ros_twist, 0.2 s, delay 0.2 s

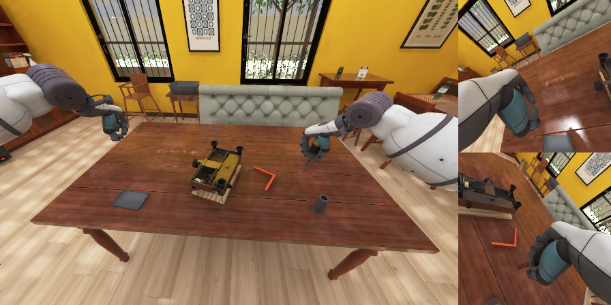R 717 -347 264, -1 -13 -99, 89 45 -7, 22, tips 22 31 152, 34 73 153, 8 74 154. L 739 429 335, 0 0 -100, -98 -17 0, 1, tips 24 -43 133, 27 -74 135, 9 -55 93. Base. Head 0 38. Camera 216 0 664, 79 0 -62, 0 -100 0

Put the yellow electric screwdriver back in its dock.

right_twist: {linear: {x: -0.140, y: -0.109, z: -0.055}, angular: {x: 0.00, y: 0.02, z: -0.30}}
right_gripper: {position: 0.007}
right_thumb: {thumb_x: 0.000, thumb_y: 0.000, thumb_z: 0.000}
right_index: {index_x: 0.000, index_y: 0.000, index_z: 0.000}
right_middle: {middle_x: 0.000, middle_y: 0.000, middle_z: 0.000}
left_twist: {linear: {x: 0.000, y: 0.000, z: 0.000}, angular: {x: 0.00, y: 0.00, z: 0.00}}
left_gripper: {position: 0.001}
left_thumb: {thumb_x: 0.000, thumb_y: 0.000, thumb_z: 0.000}
left_index: {index_x: 0.000, index_y: 0.000, index_z: 0.000}
left_middle: {middle_x: 0.000, middle_y: 0.000, middle_z: 0.000}
cmd_vel: {linear: {x: 0.000, y: 0.000}, angular: {z: 0.00}}
head: {pan: 0.00, tilt: 0.00}
